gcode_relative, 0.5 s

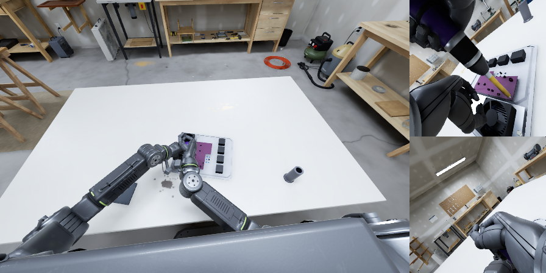R 479 62 974, 77 63 -9, 64 -77 5, 0, tips 30 55 85, 17 32 57, 5 30 59, -7 24 57, -17 23 57. L 474 62 822, 11 -13 -98, -63 76 -17, 3, tips 15 -28 90, 15 -51 92, 6 -36 62, -8 -34 55, -18 -33 50. Base. Head -6 54. Camera 126 -6 1453, 58 -6 -81, -10 -99 0

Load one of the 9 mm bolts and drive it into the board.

T1 G91 G1 X0.0 Y-0.5 Z-4.7
T1 M100 (thumb) -1.0 0.2 -0.7
T1 M100 (little) -1.1 0.1 0.2
T2 G91 G1 X0.0 Y0.0 Z0.0 A0.0 B0.0 C0.0 S2.2
